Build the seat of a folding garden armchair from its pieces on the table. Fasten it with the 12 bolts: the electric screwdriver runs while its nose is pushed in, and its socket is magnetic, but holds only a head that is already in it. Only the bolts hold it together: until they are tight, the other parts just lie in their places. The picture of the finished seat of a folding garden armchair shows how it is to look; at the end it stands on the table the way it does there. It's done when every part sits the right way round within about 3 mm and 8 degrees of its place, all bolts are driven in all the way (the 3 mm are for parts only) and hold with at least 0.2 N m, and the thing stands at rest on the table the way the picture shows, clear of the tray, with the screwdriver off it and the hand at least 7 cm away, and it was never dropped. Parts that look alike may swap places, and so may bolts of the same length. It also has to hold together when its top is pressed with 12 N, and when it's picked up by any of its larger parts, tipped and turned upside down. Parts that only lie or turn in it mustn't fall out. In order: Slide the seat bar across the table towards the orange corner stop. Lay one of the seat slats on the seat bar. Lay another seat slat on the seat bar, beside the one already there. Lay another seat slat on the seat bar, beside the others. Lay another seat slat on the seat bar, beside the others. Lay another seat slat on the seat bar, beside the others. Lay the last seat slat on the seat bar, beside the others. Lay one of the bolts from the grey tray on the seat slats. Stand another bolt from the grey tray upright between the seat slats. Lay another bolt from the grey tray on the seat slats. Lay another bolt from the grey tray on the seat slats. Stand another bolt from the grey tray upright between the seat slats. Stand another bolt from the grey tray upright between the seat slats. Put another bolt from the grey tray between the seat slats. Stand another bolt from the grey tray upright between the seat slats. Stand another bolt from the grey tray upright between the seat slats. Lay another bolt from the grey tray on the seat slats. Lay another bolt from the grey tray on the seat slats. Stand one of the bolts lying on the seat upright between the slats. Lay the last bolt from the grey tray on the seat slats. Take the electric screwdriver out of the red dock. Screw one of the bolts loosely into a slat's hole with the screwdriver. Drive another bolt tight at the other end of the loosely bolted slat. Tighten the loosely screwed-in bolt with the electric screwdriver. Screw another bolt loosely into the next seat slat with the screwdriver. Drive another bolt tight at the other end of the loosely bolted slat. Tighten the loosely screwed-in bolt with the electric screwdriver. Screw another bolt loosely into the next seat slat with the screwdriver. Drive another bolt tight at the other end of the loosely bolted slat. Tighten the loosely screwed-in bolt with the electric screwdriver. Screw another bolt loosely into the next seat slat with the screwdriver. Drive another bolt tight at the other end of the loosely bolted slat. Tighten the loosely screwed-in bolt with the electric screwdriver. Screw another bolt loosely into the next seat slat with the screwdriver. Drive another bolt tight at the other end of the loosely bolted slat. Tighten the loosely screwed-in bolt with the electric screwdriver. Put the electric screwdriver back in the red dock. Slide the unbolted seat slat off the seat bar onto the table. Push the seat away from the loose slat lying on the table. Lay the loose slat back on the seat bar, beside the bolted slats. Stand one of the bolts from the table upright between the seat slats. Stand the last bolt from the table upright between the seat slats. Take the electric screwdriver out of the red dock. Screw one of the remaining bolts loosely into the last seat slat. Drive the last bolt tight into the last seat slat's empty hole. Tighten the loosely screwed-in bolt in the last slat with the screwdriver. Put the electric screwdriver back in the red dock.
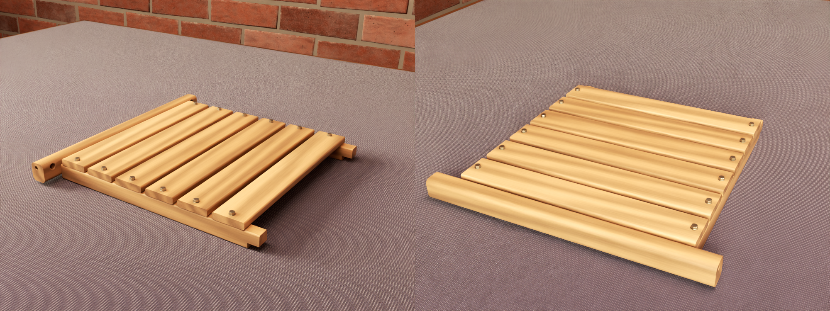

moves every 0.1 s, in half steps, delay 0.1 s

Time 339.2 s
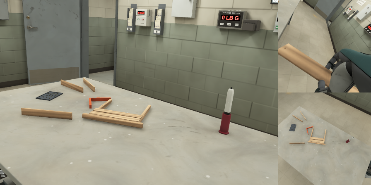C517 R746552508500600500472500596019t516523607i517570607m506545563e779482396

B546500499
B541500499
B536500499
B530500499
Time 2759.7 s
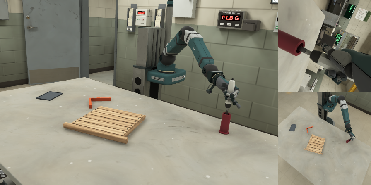C517 R608584504462538416591497458000t566596579i521532570m505533558e581521634

R500524502
R500520502
R500518502
R502516502
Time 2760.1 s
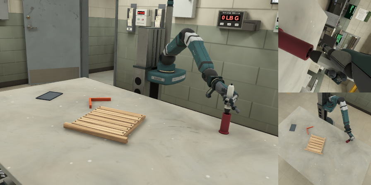C517 R608589504462538416591497458000t566596579i521532570m505533558e582523632

R502514502
hold
hold
hold
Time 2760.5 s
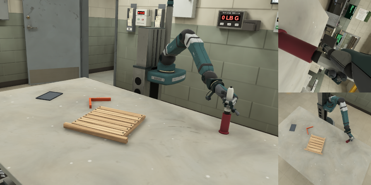C517 R608592503462538416591497458000t566596579i521532570m505533558e582524632

hold
hold
R502502502i500501492m500503494
Ri500504499m500506502
Ri501512506m500513518
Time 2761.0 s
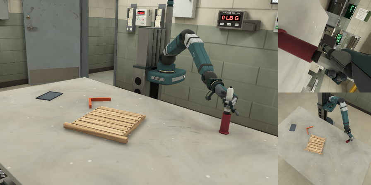C517 R608592503462538416590496458000t566596579i521532570m505533557e582524632

Ri501521511m500520526
Ri501518508m500519521
Ri501515502m500516513
R504502498i502519506m499518514
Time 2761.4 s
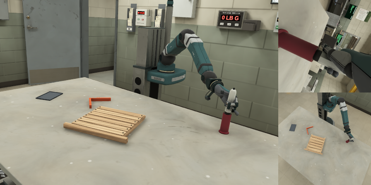C517 R608592504462538416591497458000t564596579i522548584m505554585e582523632

Rt500499502i501525511m500523519
R500502498i501523509m500514514
R496502496t499499502i501516506m500506507
Rt499500500i501514510m500512509
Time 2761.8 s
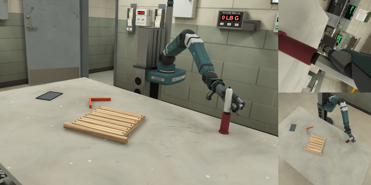C517 R609592504462538416591497458000t565595580i523572595m505573602e582524632

Ri500507509m500512509
Ri500503507
Rt501500499
R502500502
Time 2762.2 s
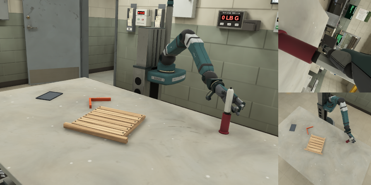C517 R608592504462539416591497458000t563596580i523581604m505584611e582524632

R510494510500498500500
R524486520500496500500
R540478532498492500500
R554474542500490500500
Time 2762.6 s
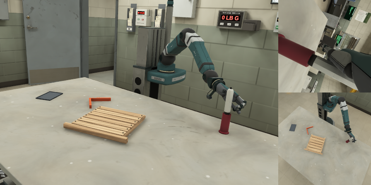C517 R611590506464539415591497459000t564596579i523580605m505584611e582522633

R560470554500490500500
R558466562500488500500
R550466566500490500500
R538468562500492500500
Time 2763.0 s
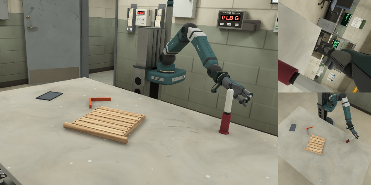C517 R623584518470538412594497467000t564596579i523580605m505584611e585514640

R524474548500494500500
R516484534502496500500
R508492516
R502498506
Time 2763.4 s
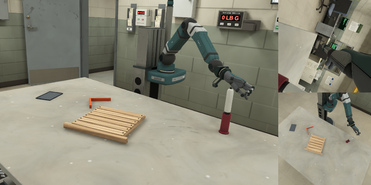C517 R628579527474538411596497471000t564596579i523580605m505584611e586507647

hold
hold
hold
hold
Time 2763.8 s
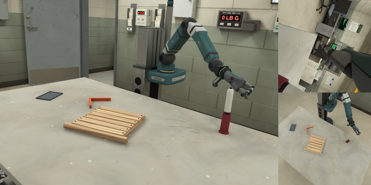C517 R628579527474539412596497471000t564596579i523580605m505584611e586506648

hold
hold
hold
hold
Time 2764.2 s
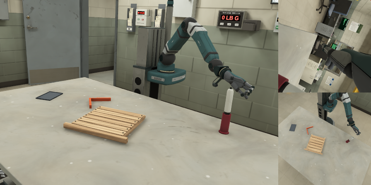C517 R628579527474539412595497470000t564596579i523580605m505584611e586506648

done
